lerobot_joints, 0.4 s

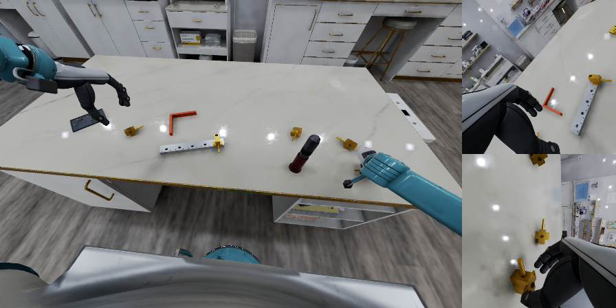R joints 29 63 -42 111 4 -77 34, 487 -471 47, 0 -67 -74, 100 0 0, 45, tips 15 17 125, 21 77 125, 4 77 125. L joints 94 85 -68 127 79 -72 34, 451 341 272, 0 1 -100, -99 17 0, 60, tips 15 -9 124, 21 -85 125, 4 -84 125. Torso joints 256. Base. Camera 160 7 539, 57 6 -82, 10 -100 0
{"right_j1.pos": 29.1, "right_j2.pos": 63.0, "right_j3.pos": -42.1, "right_j4.pos": 111.4, "right_j5.pos": 4.0, "right_j6.pos": -76.8, "right_j7.pos": 34.4, "right_grip.pos": 47, "right_thumb_x.pos": 15.4, "right_thumb_y.pos": 16.9, "right_thumb_z.pos": 124.6, "right_index_x.pos": 21.0, "right_index_y.pos": 77.4, "right_index_z.pos": 125.5, "right_middle_x.pos": 4.3, "right_middle_y.pos": 77.2, "right_middle_z.pos": 125.2, "left_j1.pos": 93.6, "left_j2.pos": 84.8, "left_j3.pos": -67.5, "left_j4.pos": 127.2, "left_j5.pos": 79.2, "left_j6.pos": -72.3, "left_j7.pos": 34.1, "left_grip.pos": 63, "left_thumb_x.pos": 15.4, "left_thumb_y.pos": -9.0, "left_thumb_z.pos": 124.2, "left_index_x.pos": 21.0, "left_index_y.pos": -84.5, "left_index_z.pos": 124.9, "left_middle_x.pos": 4.5, "left_middle_y.pos": -84.4, "left_middle_z.pos": 125.2, "t1.pos": 255.8, "forward.pos": 0.0, "left.pos": 0.0, "turn_left.pos": 0.0}

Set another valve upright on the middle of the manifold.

{"right_j1.pos": 27.0, "right_j2.pos": 62.2, "right_j3.pos": -42.8, "right_j4.pos": 107.9, "right_j5.pos": 1.5, "right_j6.pos": -72.9, "right_j7.pos": 36.2, "right_grip.pos": 47, "right_thumb_x.pos": 15.4, "right_thumb_y.pos": 16.6, "right_thumb_z.pos": 124.6, "right_index_x.pos": 21.0, "right_index_y.pos": 77.6, "right_index_z.pos": 125.7, "right_middle_x.pos": 3.9, "right_middle_y.pos": 77.2, "right_middle_z.pos": 125.5, "left_j1.pos": 93.6, "left_j2.pos": 84.8, "left_j3.pos": -67.5, "left_j4.pos": 127.1, "left_j5.pos": 79.2, "left_j6.pos": -72.3, "left_j7.pos": 34.1, "left_grip.pos": 63, "left_thumb_x.pos": 15.6, "left_thumb_y.pos": -9.4, "left_thumb_z.pos": 124.2, "left_index_x.pos": 21.0, "left_index_y.pos": -84.7, "left_index_z.pos": 124.9, "left_middle_x.pos": 4.5, "left_middle_y.pos": -84.5, "left_middle_z.pos": 125.2, "t1.pos": 255.8, "forward.pos": 0.0, "left.pos": 0.0, "turn_left.pos": 0.0}
